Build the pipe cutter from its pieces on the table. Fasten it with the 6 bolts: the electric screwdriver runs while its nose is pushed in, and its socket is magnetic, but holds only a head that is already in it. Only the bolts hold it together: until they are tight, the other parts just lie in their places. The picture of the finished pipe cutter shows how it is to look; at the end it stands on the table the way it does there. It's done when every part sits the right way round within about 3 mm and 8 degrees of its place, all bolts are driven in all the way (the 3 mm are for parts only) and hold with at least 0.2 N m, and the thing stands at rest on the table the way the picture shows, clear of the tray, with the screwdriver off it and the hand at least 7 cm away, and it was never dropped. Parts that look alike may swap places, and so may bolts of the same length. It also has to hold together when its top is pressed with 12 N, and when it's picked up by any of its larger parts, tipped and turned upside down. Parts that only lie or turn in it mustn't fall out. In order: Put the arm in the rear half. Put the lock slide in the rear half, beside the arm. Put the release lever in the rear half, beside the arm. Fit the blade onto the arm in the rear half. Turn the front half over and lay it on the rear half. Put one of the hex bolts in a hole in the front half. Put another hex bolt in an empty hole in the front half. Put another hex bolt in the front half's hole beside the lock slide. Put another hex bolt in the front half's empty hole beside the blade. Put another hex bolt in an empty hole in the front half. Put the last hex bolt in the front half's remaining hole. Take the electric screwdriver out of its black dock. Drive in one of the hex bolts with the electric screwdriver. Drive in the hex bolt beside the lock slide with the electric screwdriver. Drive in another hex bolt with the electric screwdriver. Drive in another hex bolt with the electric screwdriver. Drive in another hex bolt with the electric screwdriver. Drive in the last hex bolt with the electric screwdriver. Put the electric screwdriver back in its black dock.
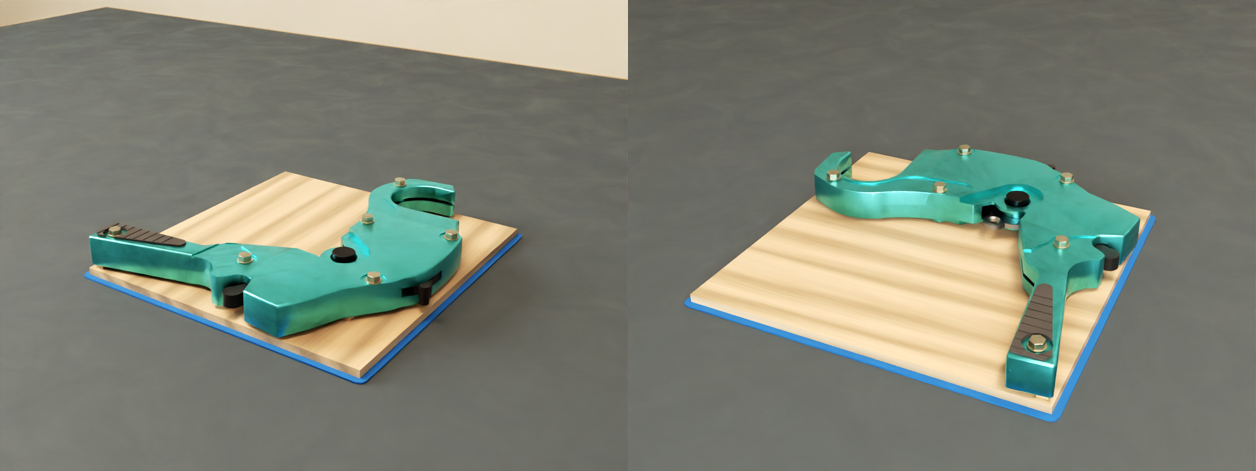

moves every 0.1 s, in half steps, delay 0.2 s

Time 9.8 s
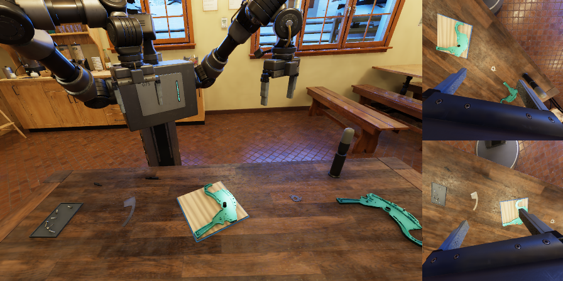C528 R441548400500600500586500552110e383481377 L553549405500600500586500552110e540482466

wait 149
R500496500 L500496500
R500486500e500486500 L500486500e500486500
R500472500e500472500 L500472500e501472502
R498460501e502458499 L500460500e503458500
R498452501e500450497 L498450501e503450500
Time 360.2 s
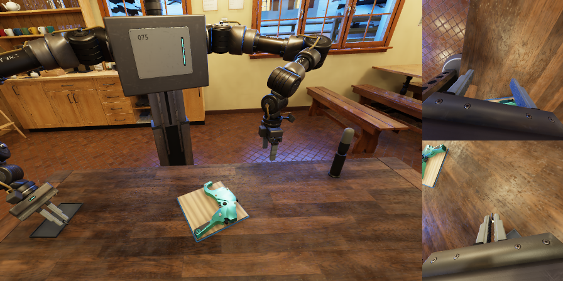C528 R379625351558581489445529421008e311519386 L554608415500600500508500400080e597517451

R600498495536540507500e557518437
R600500495536542507500
R601500492535544508500
R601498492533544510500
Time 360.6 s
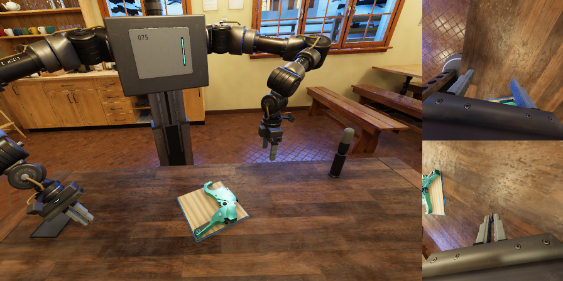C528 R401625351551586495424542451008e323523374 L554608415500600500508500400080e597517451

R601496492533544510500e590514437
R602496494531544511500
R603494492530544512500
R599496490530546512500
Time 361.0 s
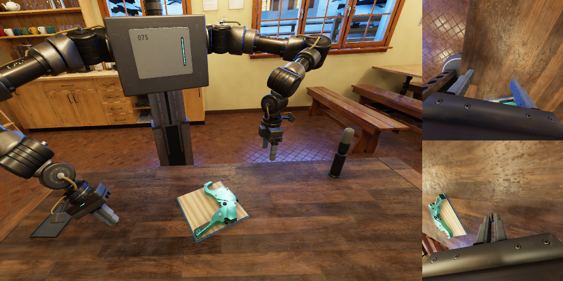C528 R423624349544590501411544489008e342527361 L554608415500600500508500400080e597517451

R599494490528546513500
R600494495527546515500
R599494496527546515500
R599494496525548516500
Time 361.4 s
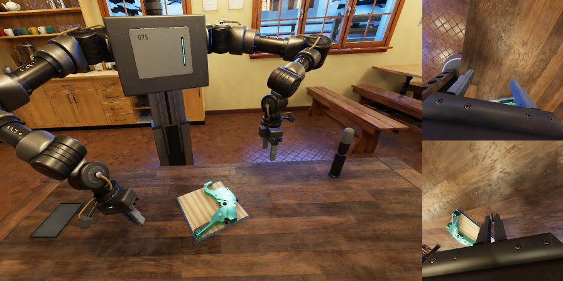C528 R444623348536593507410533528008e365530353 L554608415500600500508500400080e597517451

R599494496524548517500e625502488
R599498496524548517500
R599500496522548518500
R597500497520546520500
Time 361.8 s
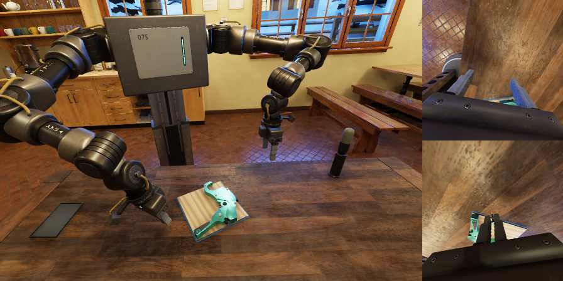C528 R465623347528595513423514562008e391532351 L554608415500600500508500400080e597517451

R582504497515536516500
R558512500509526511500
R531524501504514505500
R510532500501506502500
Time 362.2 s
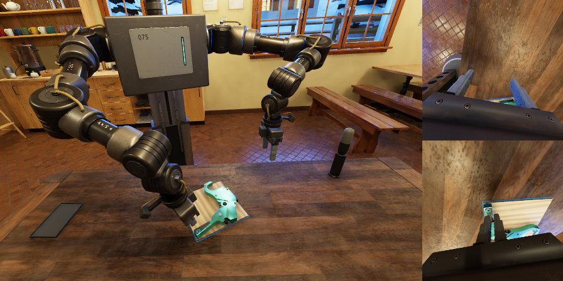C528 R483624347520596518442497582008e416533356 L554608415500600500508500400080e597517451

R502524499
hold
hold
hold
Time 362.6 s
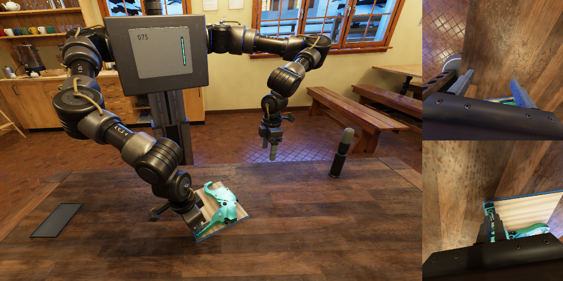C528 R484628347520596518445496583008e421536359 L554608415500600500508500400080e597517451

hold
hold
hold
hold
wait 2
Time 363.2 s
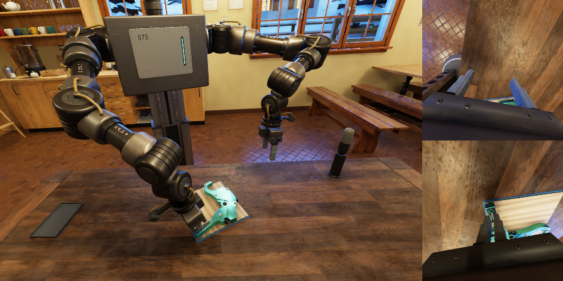C528 R484628347520596518444496583008e421536359 L554608415500600500508500400080e597517451

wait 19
R499502498498498497500
R498504497495498497500
R496504498495498497500
R497504500
R500504500499498498500
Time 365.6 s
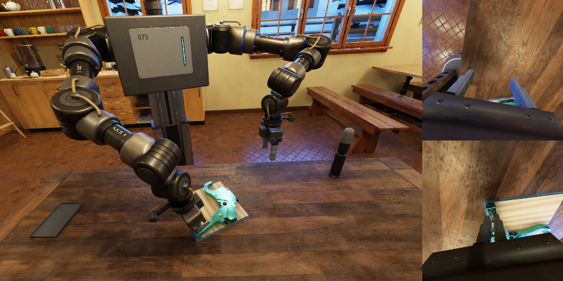C528 R484629347521596516443499582008e418536358 L554608415500600500508500400080e597517451

R500506500
hold
R500504500
hold
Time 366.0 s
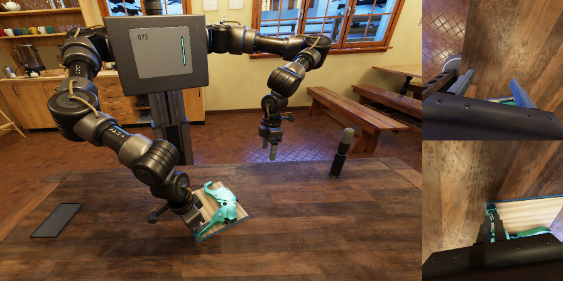C528 R484630346522596515443500582008e418537358 L554608415500600500508500400080e597517451

R501504502
hold
hold
hold
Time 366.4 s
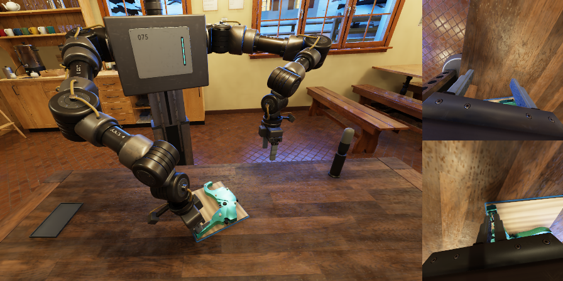C528 R484630346522596515443500582008e418537358 L554608415500600500508500400080e597517451

R500502500502500493500
R499500498511500481500
R496500498519500472500
R496500498521500468500
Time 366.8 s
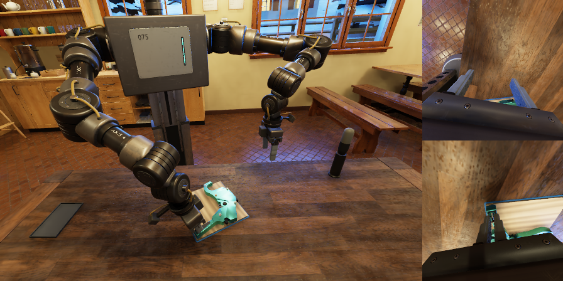C528 R484631347525595517443501582008e415538358 L554608415500600500508500400080e597517451

R498502497521502468500
R498502497521500468500
R498502497517500474500
hold
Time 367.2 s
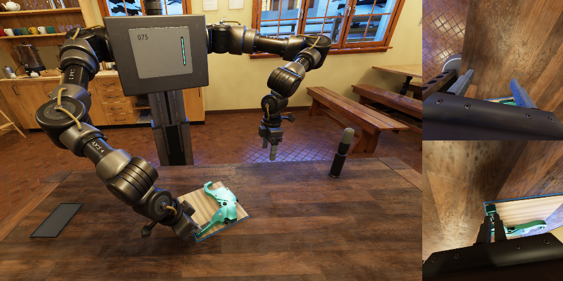C528 R483631346546583531443500582008e408544358 L554608415500600500508500400080e597517451

R499502498
hold
hold
hold
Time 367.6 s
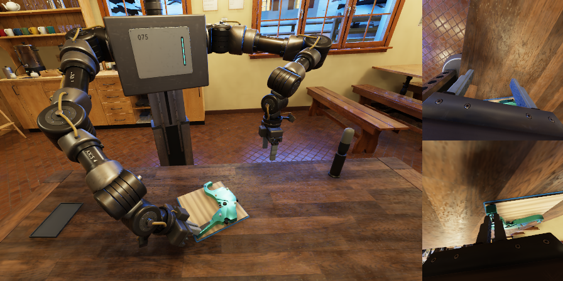C528 R483631346553577536443500582008e408545359 L554608415500600500508500400080e597517451

hold
hold
hold
hold
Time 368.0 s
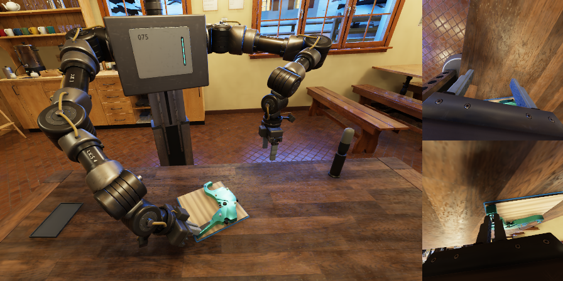C528 R483631346553577536443500582008e408545359 L554608415500600500508500400080e597517451

hold
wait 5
R499500498500500500514
R499500498500500500505
hold
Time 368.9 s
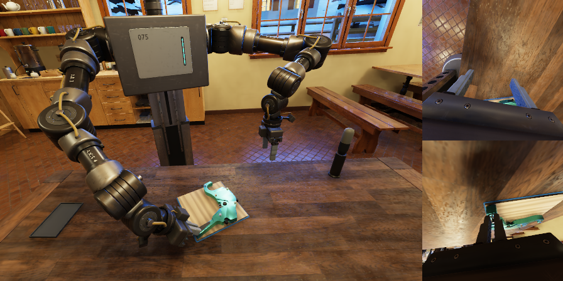C528 R483631346553577536443500582008e408545359 L554608415500600500508500400080e597517451

hold
hold
hold
R498496501
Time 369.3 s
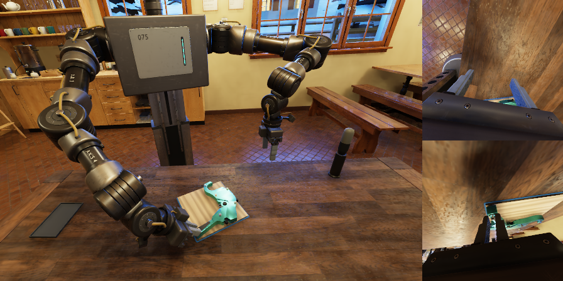C528 R483631345552577536443500582013e408545359 L554608415500600500508500400080e597517451

R493488498
R488476494500500500504
R487464493
R487458493500500500507
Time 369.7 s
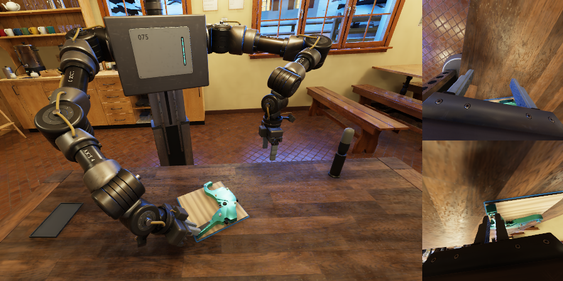C528 R482629345552577536443500582013e405544357 L554608415500600500508500400080e597517451

R489460493
R493468495
R499482498
hold
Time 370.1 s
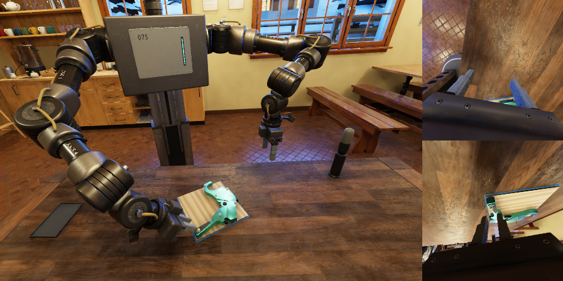C528 R479621343552577536443501582020e399540355 L554608415500600500508500400080e597517451

hold
hold
hold
hold
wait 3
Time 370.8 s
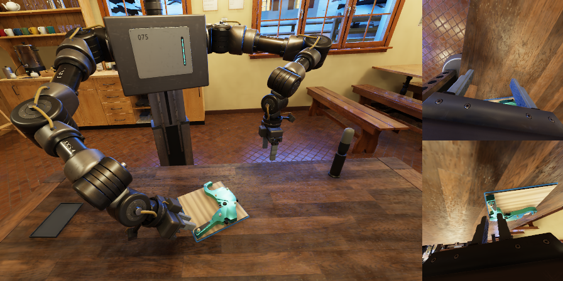C528 R480620343552577536443500582020e399539354 L554608415500600500508500400080e597517451

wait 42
L506496501
L521482501e509476511
Re495496497 L541468501
L560454499e518448539
Re500496500 L573444499e519438546
L580440501
